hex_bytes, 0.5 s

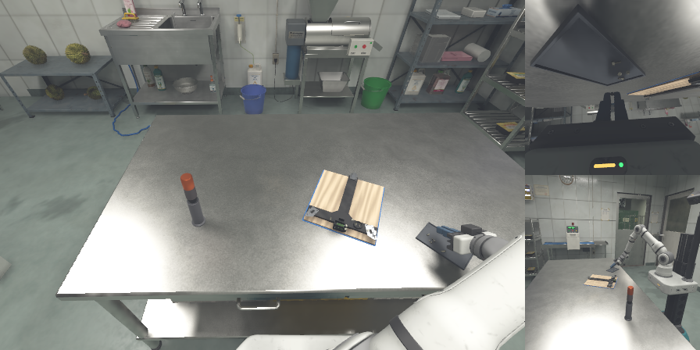R 578 682 468, -12 59 80, -99 -1 -14, 6. Base. Head 0 43. Camera 731, 0 69 73, 100 0 0

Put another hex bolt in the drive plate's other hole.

6E0AC4840803C4F831F73800800800800800
